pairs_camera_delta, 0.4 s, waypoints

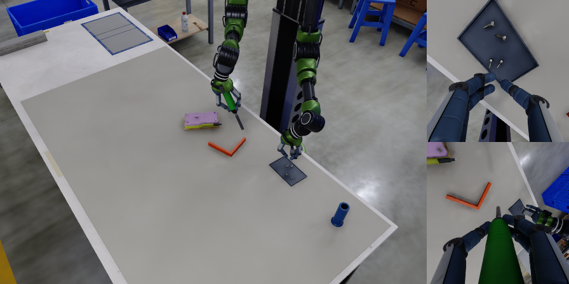R 82 -150 1503, 40 74 54, 92 -31 -26, 16, tips 0 -17 145, 12 16 146, -12 16 146. L 339 59 1566, 7 66 75, -98 -9 17, 8, tips 0 13 145, 12 -12 147, -12 -12 146. Base. Camera 1995, 0 -69 -73

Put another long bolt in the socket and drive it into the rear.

R: position x=+0 y=+0 z=-1 grip=-15 thumb thumb_x=+0 thumb_y=+10 thumb_z=-4 index index_x=+0 index_y=-5 index_z=-1 middle middle_x=+0 middle_y=-10 middle_z=-4 | L: position x=-5 y=+3 z=+7 rotation rx=-3.3 ry=-15.8 rz=-12.2 grip=-1 thumb thumb_x=+0 thumb_y=+0 thumb_z=+0 index index_x=+0 index_y=+0 index_z=+0 middle middle_x=+0 middle_y=+0 middle_z=+0 | base forward=+0 left=+0 turn_left=+0.0
